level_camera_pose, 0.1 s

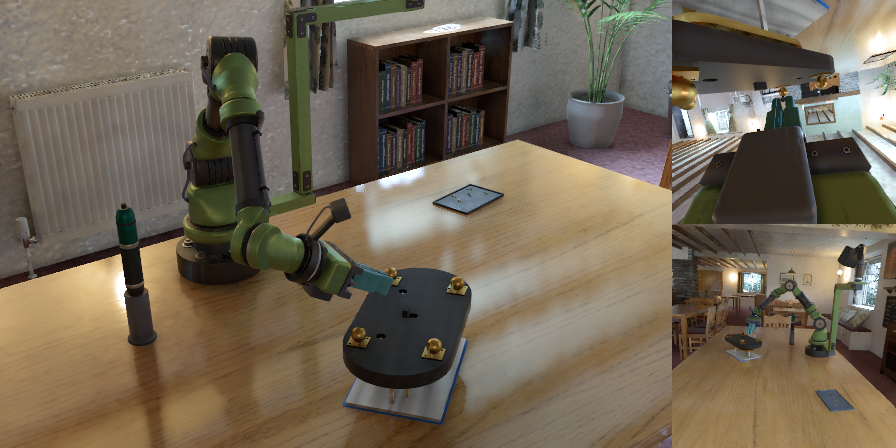R 55 571 1038, 78 49 39, -45 0 89, 6. Camera 718, -1 42 91, 100 2 0
R514643509578549539455500589006

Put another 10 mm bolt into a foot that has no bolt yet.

R513640506566567533455501589000
